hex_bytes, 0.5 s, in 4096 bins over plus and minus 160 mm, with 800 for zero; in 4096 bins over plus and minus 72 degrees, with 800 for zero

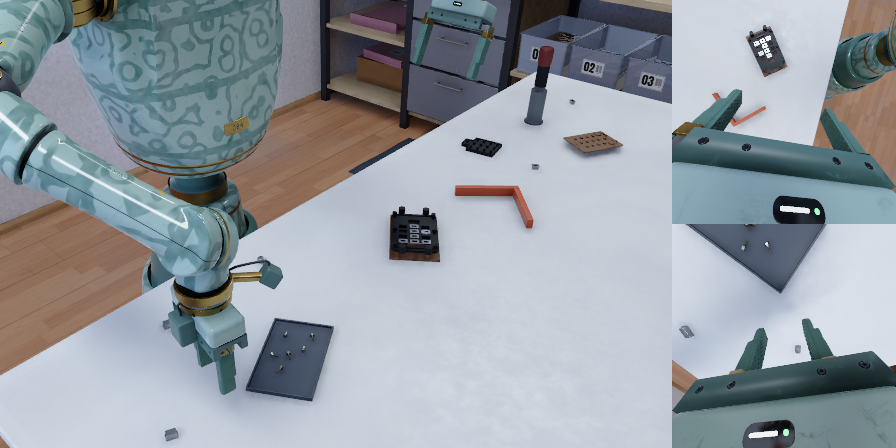R -158 622 587, 0 100 0, 60 0 -80, 50. L 203 406 1144, -28 91 -32, -75 0 66, 110. Base. Camera 1446, 0 55 83, 100 0 0

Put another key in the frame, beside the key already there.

6078978DD7FA7FF8518C3800800800800800800000800800800
